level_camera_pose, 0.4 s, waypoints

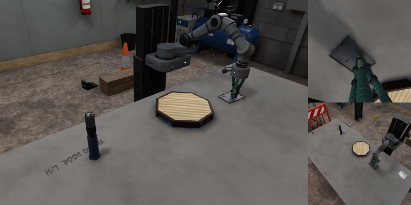R 515 693 1245, -1 100 0, 56 0 -83, 11. Base. Camera 715, 2 52 85, 100 -4 0
R629673561499600500556500417011 B500500500

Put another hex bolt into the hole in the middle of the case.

R629671561499600500556500417011
